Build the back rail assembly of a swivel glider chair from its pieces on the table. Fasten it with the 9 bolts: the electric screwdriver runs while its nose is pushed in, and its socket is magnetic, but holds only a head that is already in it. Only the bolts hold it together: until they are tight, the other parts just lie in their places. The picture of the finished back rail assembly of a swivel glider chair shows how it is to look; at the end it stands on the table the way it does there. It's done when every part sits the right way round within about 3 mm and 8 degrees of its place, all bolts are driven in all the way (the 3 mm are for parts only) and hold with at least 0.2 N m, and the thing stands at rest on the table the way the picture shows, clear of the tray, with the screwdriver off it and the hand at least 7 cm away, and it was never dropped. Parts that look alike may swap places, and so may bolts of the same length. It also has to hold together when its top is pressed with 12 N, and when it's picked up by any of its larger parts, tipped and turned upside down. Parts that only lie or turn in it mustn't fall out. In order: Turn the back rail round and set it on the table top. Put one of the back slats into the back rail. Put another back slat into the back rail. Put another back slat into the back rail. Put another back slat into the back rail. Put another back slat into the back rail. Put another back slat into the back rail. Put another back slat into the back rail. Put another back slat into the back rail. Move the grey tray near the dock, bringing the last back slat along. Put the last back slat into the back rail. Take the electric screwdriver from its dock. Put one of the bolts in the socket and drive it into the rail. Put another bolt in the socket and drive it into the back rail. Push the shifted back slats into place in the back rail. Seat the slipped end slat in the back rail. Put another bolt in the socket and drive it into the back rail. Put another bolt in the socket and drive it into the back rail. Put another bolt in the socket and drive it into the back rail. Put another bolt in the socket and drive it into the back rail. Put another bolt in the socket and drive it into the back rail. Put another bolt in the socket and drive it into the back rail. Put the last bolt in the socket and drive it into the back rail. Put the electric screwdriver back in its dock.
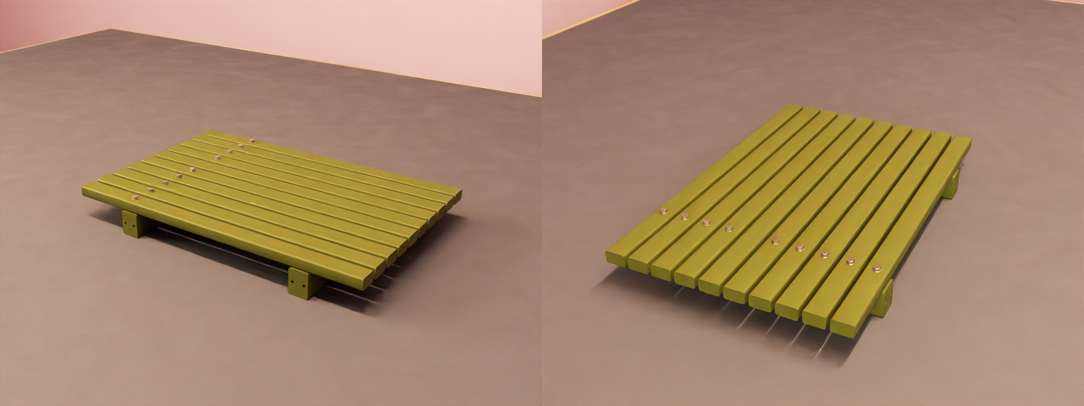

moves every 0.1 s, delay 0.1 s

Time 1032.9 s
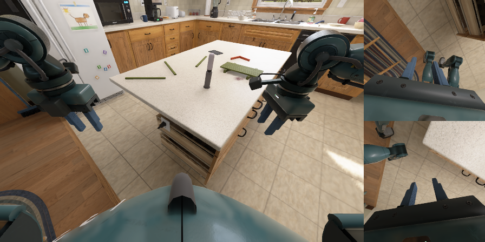C545 R567574316500600500501500600040e629530273 L436569310501600499600499500040e376524265 E500545

B508529470
B507528471
B507527473
B507525476
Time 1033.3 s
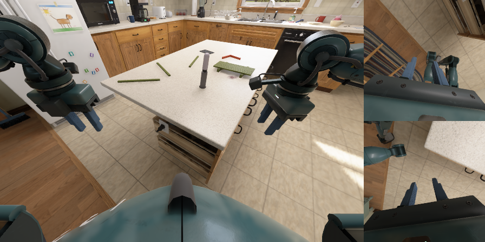C545 R567574316500600501501499600040e627530272 L436569310501600499600499500040e375524267 E500545

B506523478
B505520479
B505518481
B505516483
